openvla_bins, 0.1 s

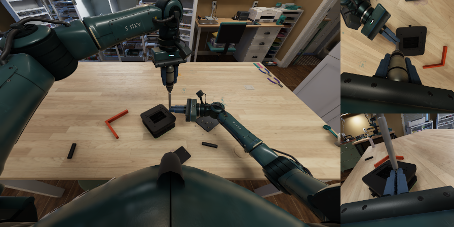R 6 -21 590, -98 -4 21, 17 -73 66, 4. L -3 -130 474, 1 67 74, -94 26 -22, 33. Base. Head 0 48. Camera 1282, 0 -67 -74

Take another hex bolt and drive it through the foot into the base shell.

128 128 128 129 128 128 13 128 128 128 128 128 128 0 128 128 128 128 128
